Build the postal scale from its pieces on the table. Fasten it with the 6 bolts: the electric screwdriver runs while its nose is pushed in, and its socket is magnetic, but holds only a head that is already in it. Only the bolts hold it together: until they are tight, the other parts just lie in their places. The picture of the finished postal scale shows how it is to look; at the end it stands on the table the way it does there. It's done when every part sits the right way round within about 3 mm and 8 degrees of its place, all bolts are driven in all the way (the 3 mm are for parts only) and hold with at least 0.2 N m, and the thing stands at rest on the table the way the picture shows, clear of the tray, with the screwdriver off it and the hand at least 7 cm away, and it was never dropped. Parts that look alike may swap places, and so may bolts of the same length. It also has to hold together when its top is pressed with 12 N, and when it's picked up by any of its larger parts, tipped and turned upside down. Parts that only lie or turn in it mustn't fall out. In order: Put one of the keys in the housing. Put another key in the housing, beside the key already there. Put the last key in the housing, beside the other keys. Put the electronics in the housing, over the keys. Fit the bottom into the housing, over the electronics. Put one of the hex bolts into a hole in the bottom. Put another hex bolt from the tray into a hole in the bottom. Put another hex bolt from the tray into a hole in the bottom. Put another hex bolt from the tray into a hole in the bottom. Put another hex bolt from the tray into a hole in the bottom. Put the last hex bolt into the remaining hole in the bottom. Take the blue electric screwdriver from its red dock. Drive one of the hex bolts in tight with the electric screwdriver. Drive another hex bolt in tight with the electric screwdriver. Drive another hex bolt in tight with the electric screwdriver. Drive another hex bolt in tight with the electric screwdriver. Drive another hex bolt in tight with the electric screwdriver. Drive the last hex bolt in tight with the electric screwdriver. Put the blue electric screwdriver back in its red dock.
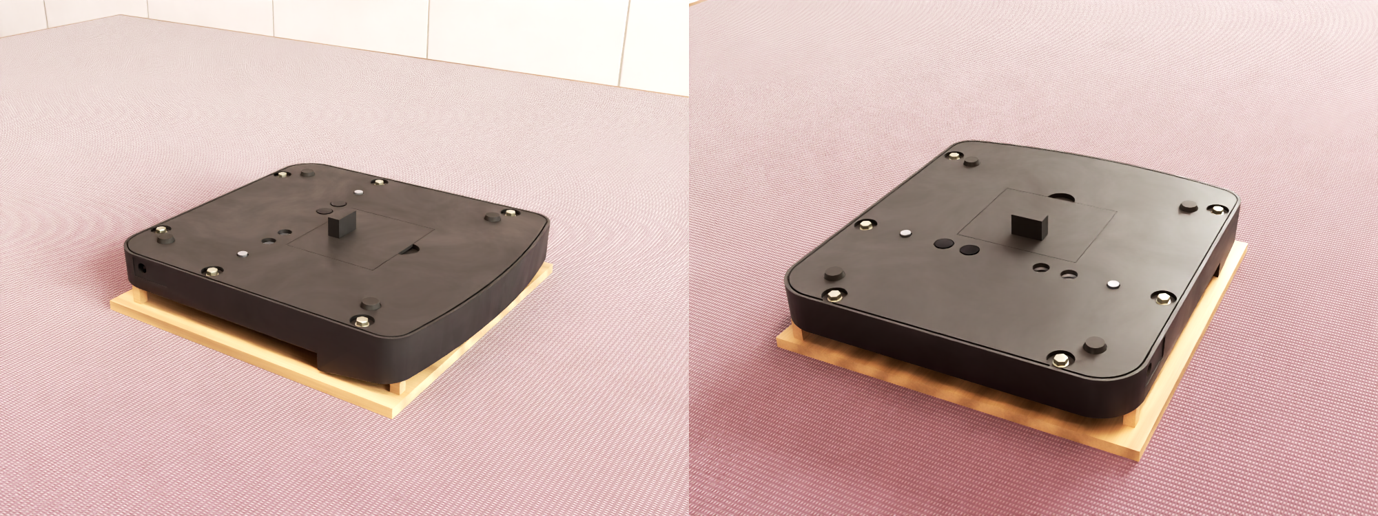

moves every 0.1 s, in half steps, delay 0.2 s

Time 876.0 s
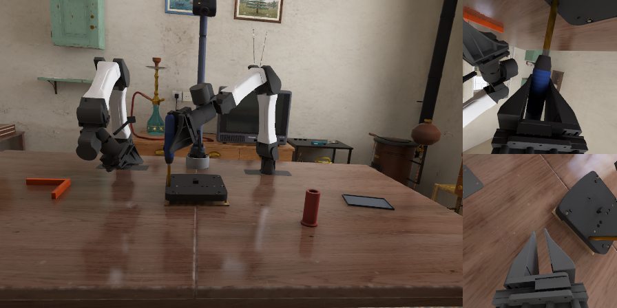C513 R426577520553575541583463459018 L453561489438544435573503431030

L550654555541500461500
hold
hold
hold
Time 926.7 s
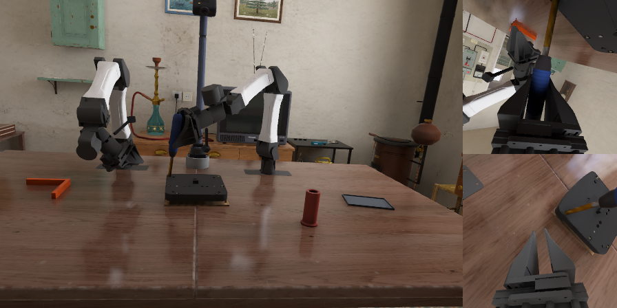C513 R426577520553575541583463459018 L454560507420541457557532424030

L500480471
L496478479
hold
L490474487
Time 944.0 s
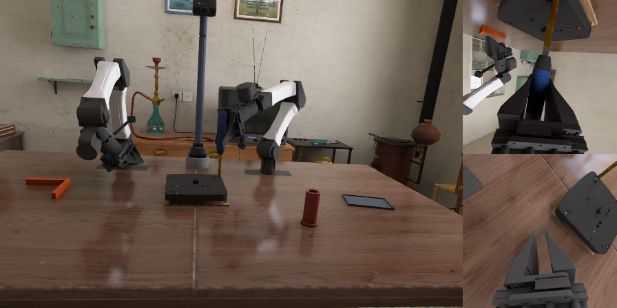C513 R426577520553575540583463459018 L492558519442543431577503436030

L490470483491498505500
L491478491493500506500
L493490501496502505500
L495494507498504505500
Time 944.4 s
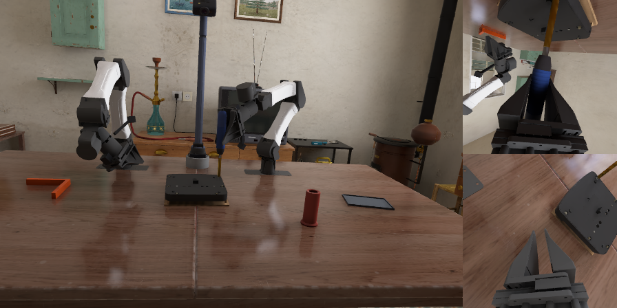C513 R426577520553575540583463459018 L492558519442544431577503437030

L495498511500504504500
L493500510
L490498507
hold
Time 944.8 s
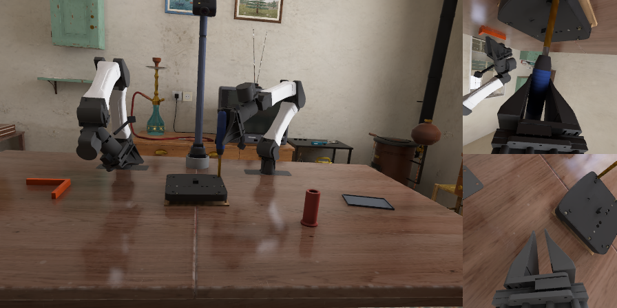C513 R426577520553575540583463459018 L492558519441544432577504436030

hold
hold
hold
hold
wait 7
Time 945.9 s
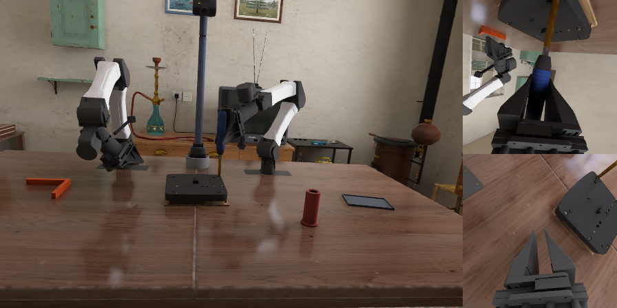C513 R426577520553575540583463459018 L492558519441544432577504436030

hold
hold
hold
hold
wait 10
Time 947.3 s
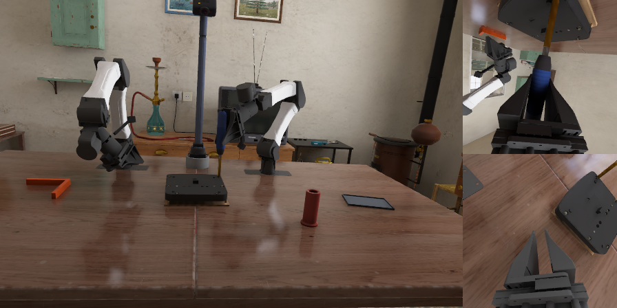C513 R426577520553575540583463459018 L492558519441544432577504436030

hold
hold
hold
hold
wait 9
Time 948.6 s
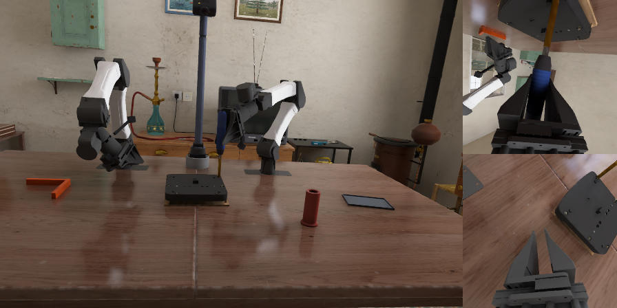C513 R426577520553575540583463459018 L492558519441544432577504436030

hold
hold
hold
hold
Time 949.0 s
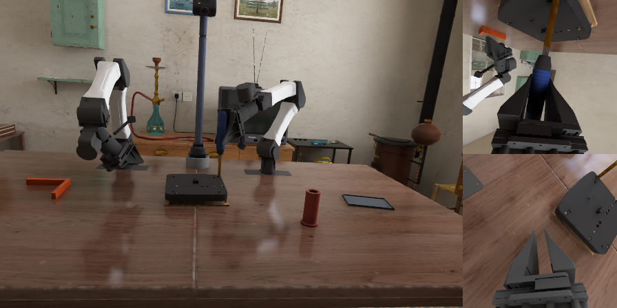C513 R426577520553575540583463459018 L492558519441544432577504436030

hold
hold
hold
hold
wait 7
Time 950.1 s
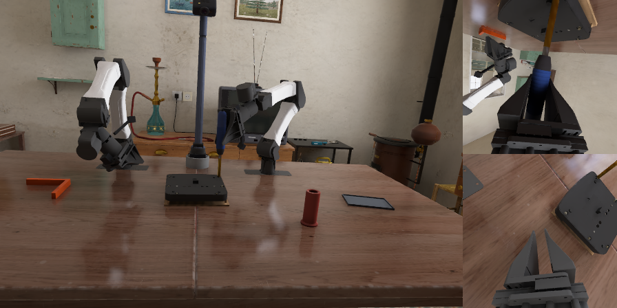C513 R426577520553575540583463459018 L492558519441544432577504436030

hold
hold
hold
hold
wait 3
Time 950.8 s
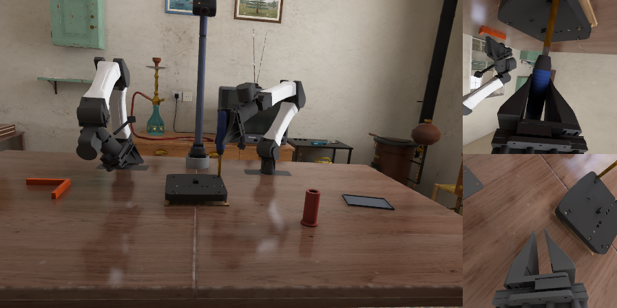C513 R426577520553575540583463459018 L492558519441544432577504436030

hold
hold
hold
hold
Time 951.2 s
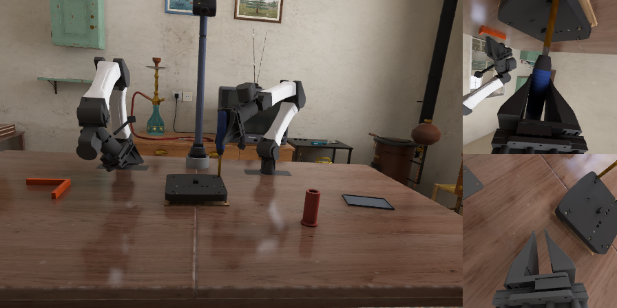C513 R426577520553575540583463459018 L492558519441544432577504436030

hold
hold
hold
hold
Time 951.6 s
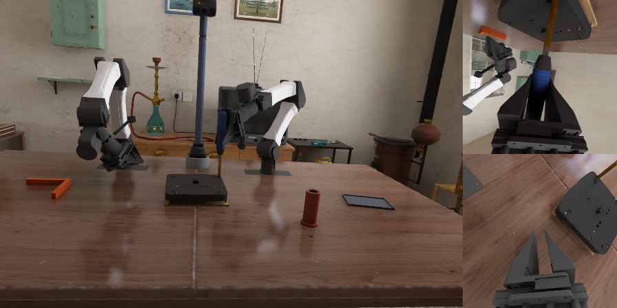C513 R426577520553575540583463459018 L492558519441544432577504436030

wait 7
L491498505
hold
hold
L490498507500506504500
L485498513498520505500
L480498522498536505500
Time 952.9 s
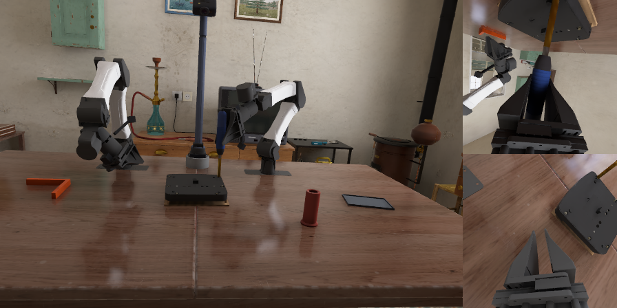C513 R426577520553575540583463459018 L492558519441544432577504436030

L477504532499550506500
L474508539504562506500
L474502543504572506500
L475496546504580506500
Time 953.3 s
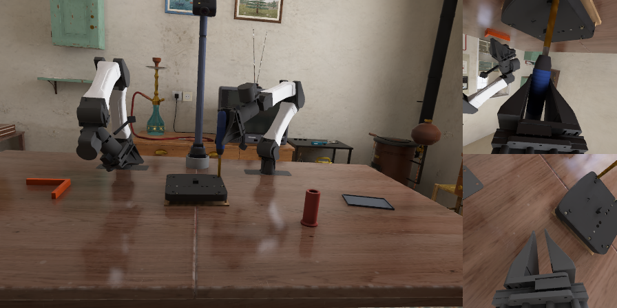C513 R426577520553575540583463459018 L492559520435543437571503429030

L481498548507586505500
L487500549508588506500
L493502550510586507500
L497502547512582507500
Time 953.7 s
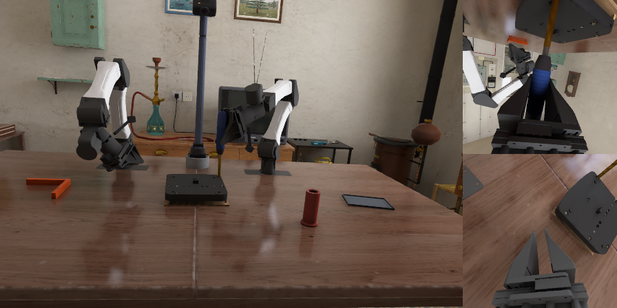C513 R426577520553575540583463459018 L491558522419543461544503410030

L499500541512574507500
L501496533512564507500
L500494529511554509500
L501492518508542508500
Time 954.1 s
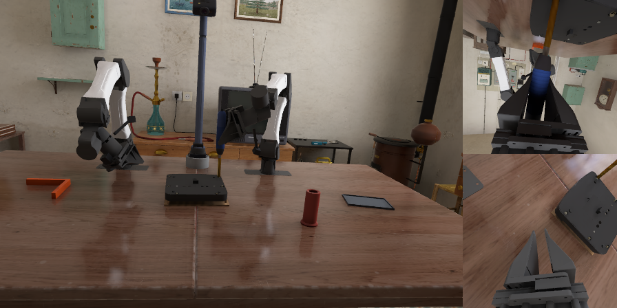C513 R426577520553575540583463459018 L491558522411543487516505401030

L499490493504528506500
L494490473498514504500
L492492473495498502500
L493492475491486500500
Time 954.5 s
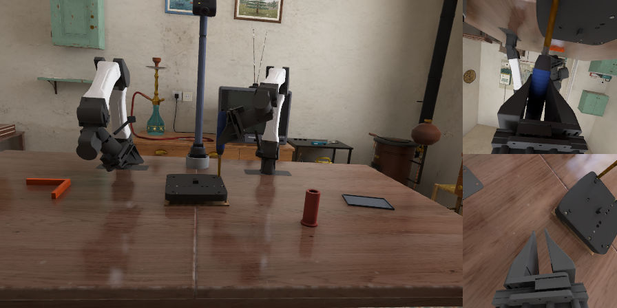C513 R426577520553575540583463459018 L491558522409542505498509400030

L495492472487472501500
L498490464485458500500
L503492458486442498500
L508492453486428496500
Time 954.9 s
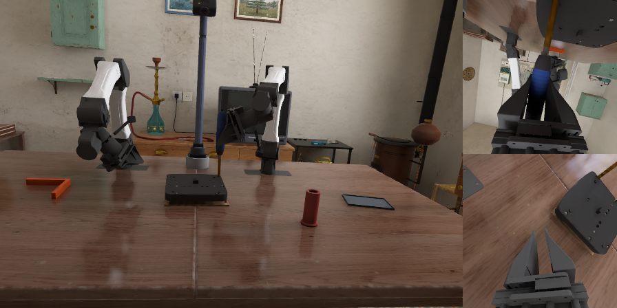C513 R426577520553575540583463459018 L491558522409542502503511401030

L515496452489418495500
L520498454491410496500
L523498458492408499500
L525498463492408499500
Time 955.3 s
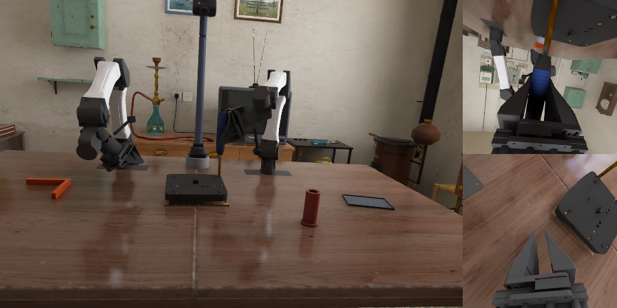C513 R426577520553575540583463459018 L491558521414543474532508406030

L522496470493416501500
L519496478493426501500
L514496482495438502500
L510496487495448502500
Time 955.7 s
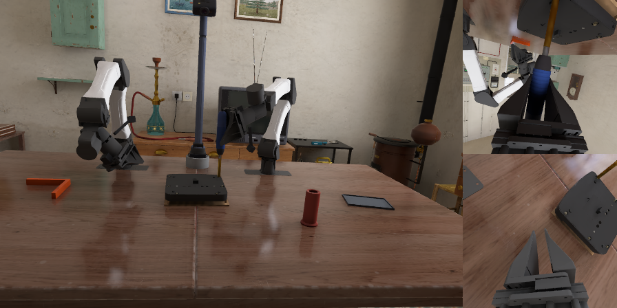C513 R426577520553575540583463459018 L492558520427543447561505421030

L504496491
L500496496
L497496497
hold
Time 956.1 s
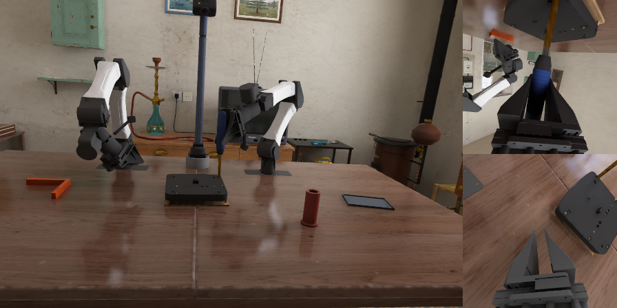C513 R426577520553575540583463459018 L492558520437543435573503432030

hold
hold
hold
hold
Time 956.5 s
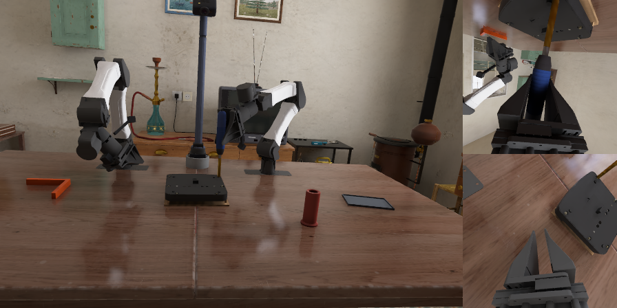C513 R426577520553575540583463459018 L492558520441543432577503436030

L496496500498500505500
hold
hold
hold
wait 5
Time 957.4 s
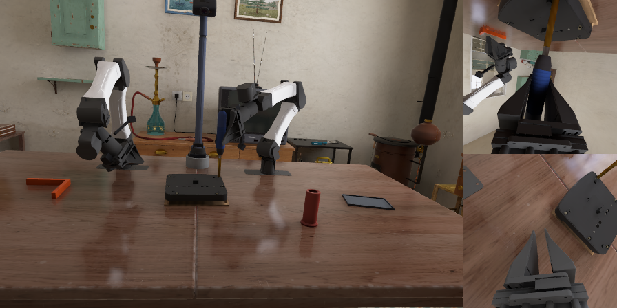C513 R426577520553575540583463459018 L492558520441543431577503436030

hold
hold
hold
hold
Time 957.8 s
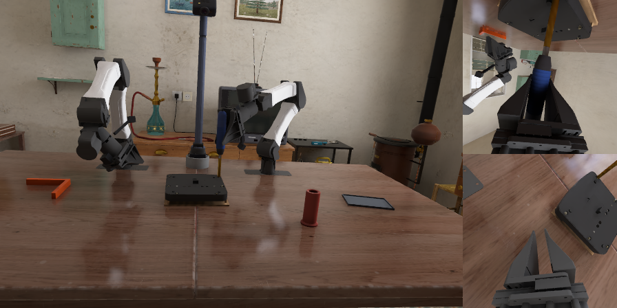C513 R426577520553575540583463459018 L492558520441543431577503436030

hold
hold
hold
hold
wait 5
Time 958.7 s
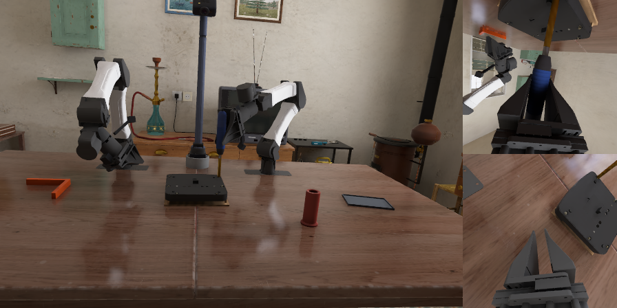C513 R426577520553575540583463459018 L492558520441543431577503436030

hold
hold
hold
hold
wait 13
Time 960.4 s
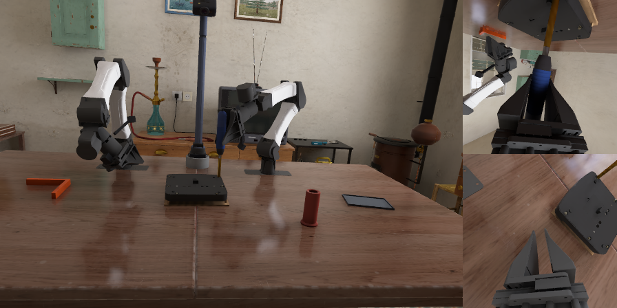C513 R426577520553575540583463459018 L492558520441543431577503436030

hold
hold
hold
hold
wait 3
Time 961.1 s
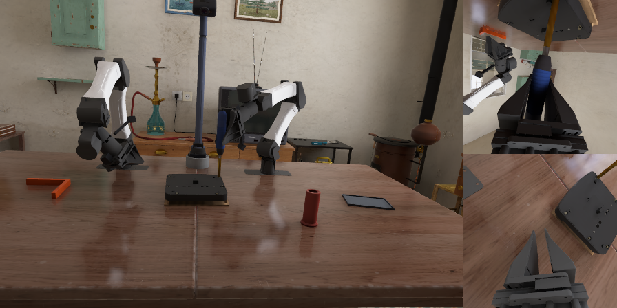C513 R426577520553575540583463459018 L492558520441543431577503436030

hold
hold
hold
hold
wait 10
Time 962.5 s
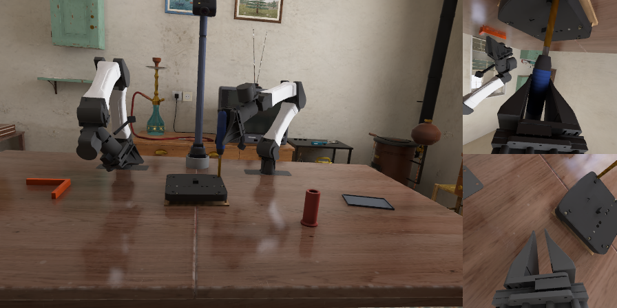C513 R426577520553574540583463459018 L492558520441543431577503436030

hold
hold
hold
hold
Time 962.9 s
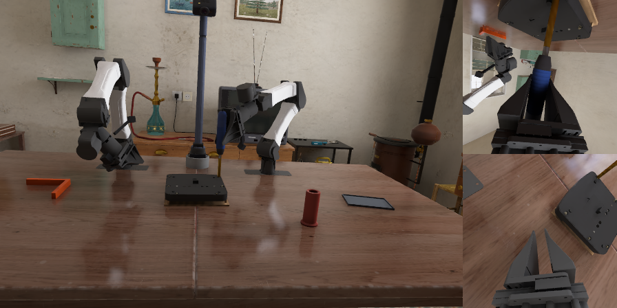C513 R426577520553574540583463459018 L492558520441543431577503436030

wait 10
L497504501500500504500
L505528504508498497500
L514558513517498490500
L524588526525498483500
L532614541535498476500
L541630551542498470500
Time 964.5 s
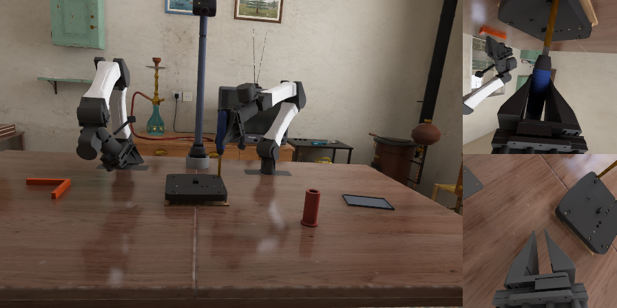C513 R426577520553574540583463459018 L492559519442543431577503436030

L548640560548498466500
L549638561
L549636563
L549636563547498468500
hold
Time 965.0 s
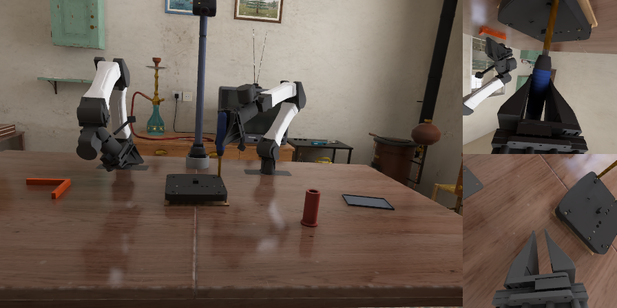C513 R426577520553574540583463459018 L493561519442544431577502436030

hold
hold
hold
hold
hold
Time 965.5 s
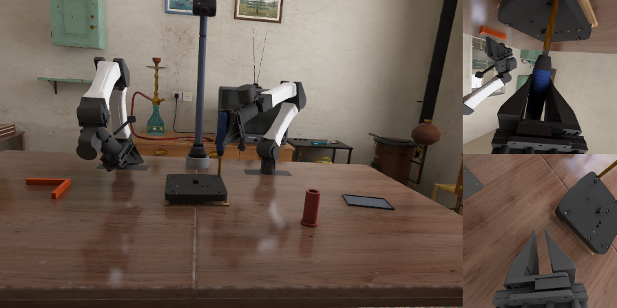C513 R426577520553574540583463459018 L493561519442544431577502436030

hold
hold
hold
hold
hold
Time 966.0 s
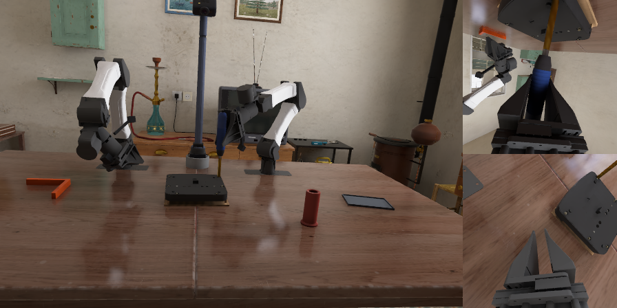C513 R426577520553574540583463459018 L493561519442544431577502436030

hold
hold
hold
hold
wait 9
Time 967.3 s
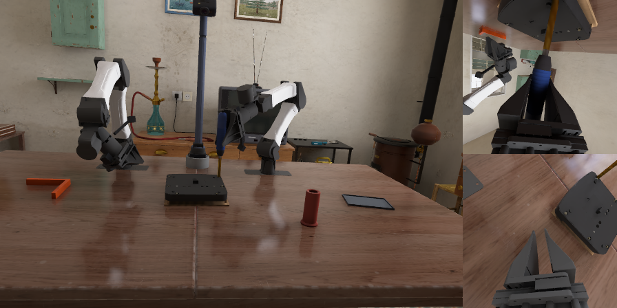C513 R426577520553574540583463459018 L493561519442544431577502437030

hold
hold
hold
hold
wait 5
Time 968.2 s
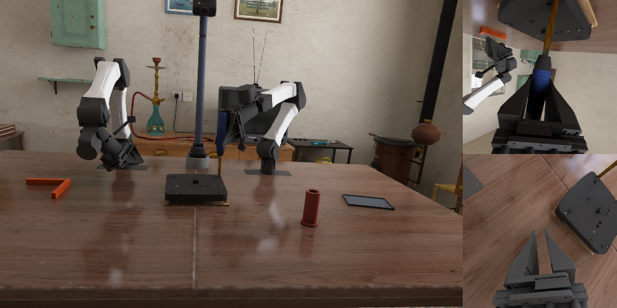C513 R426577520553574540583463459018 L493561519442544431577502437030

hold
hold
hold
hold
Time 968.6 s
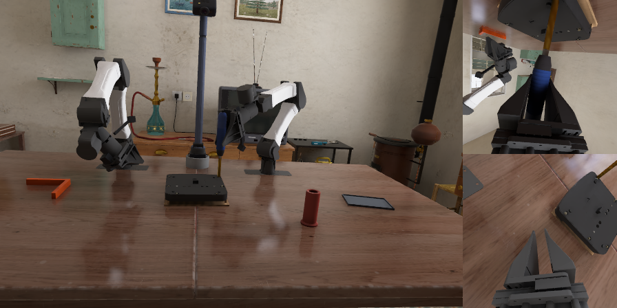C513 R426577520553574540583463459018 L493561519442544431577502437030

hold
hold
hold
hold
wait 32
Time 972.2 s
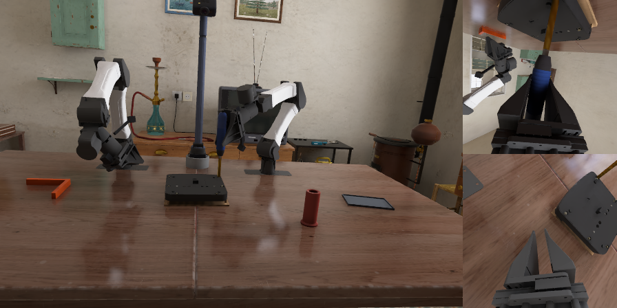C513 R426577520553574540583463459018 L493561519442544431577502437030

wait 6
L543620556543498471500
L520566529524498486500
L498510504505498502500
L490486493497500507500
L486472487491500509500
L486474487491500509500
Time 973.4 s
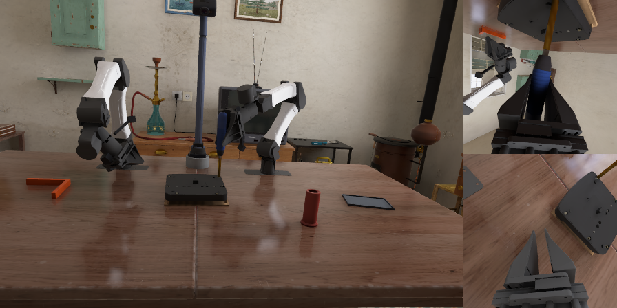C513 R426577520553574540583463459018 L493560520442543431577503437030

hold
hold
hold
hold
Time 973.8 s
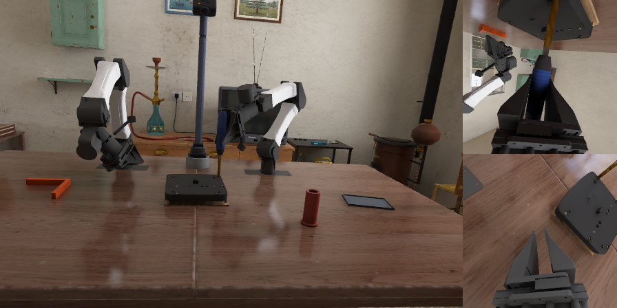C513 R426577520553574540583463459018 L492559520441541431577504436030

hold
hold
hold
hold
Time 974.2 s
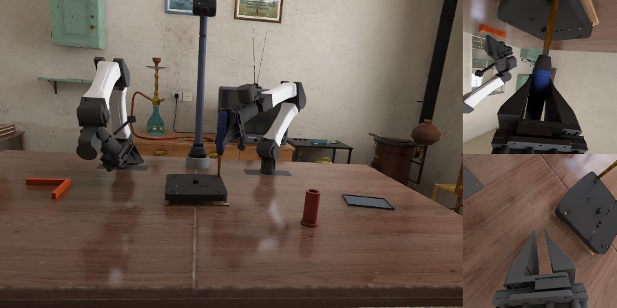C513 R426577520553574540583463459018 L492559520441541431577504436030

hold
hold
hold
hold
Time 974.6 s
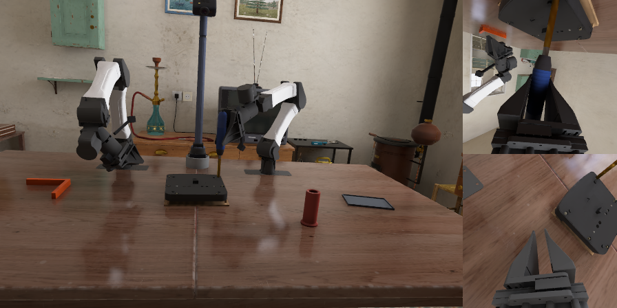C513 R426577520553574540583463459018 L492559520441542431577504436030

hold
hold
hold
hold
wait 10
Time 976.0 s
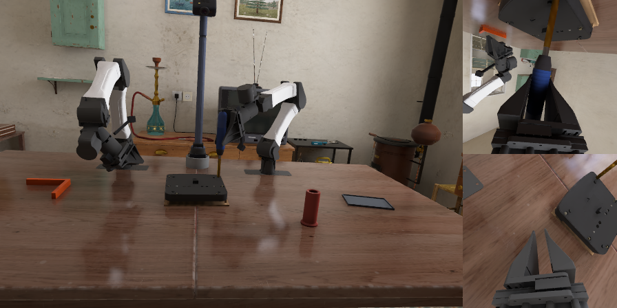C513 R426577520553574540583463459018 L492559520441542431577504436030

hold
hold
hold
hold
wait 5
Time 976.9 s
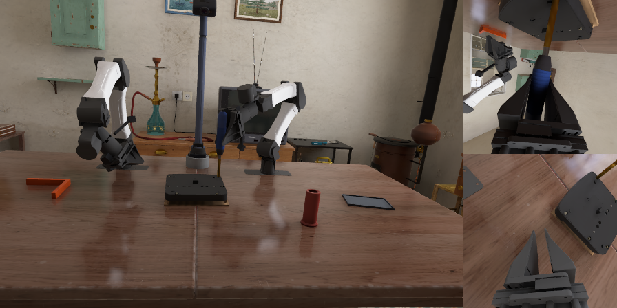C513 R426577520553574540583463459018 L492559520441542431577504436030

hold
hold
hold
hold
hold
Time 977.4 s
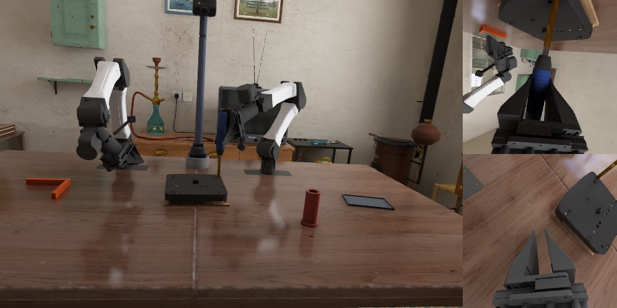C513 R426577520553574540583463459018 L492559520441541431577504436030

hold
hold
hold
hold
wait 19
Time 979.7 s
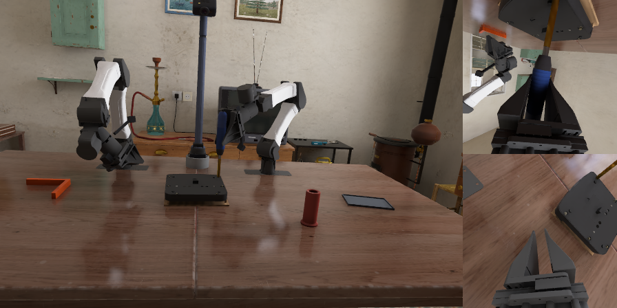C513 R426577520553574540583463459018 L492559520441541431577504436030

hold
hold
hold
hold
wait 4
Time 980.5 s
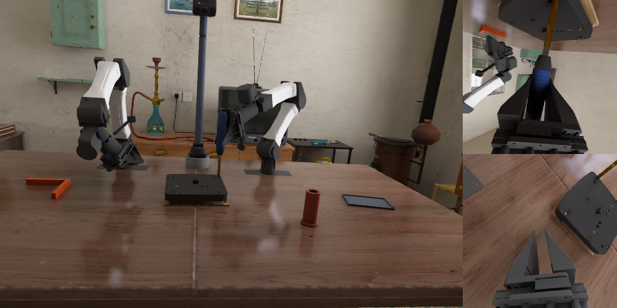C513 R426577520553574540583463459018 L492559520441541431577504436030

hold
hold
hold
hold
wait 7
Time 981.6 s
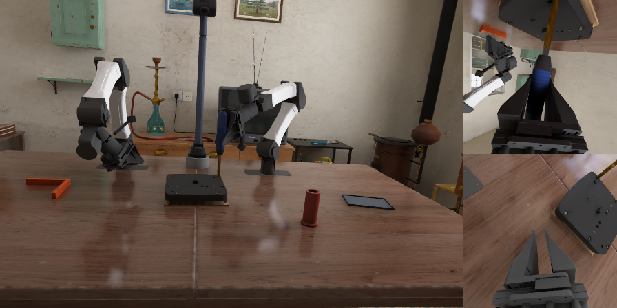C513 R426577520553574540583463459018 L492559520441541431577504436030

hold
hold
hold
hold
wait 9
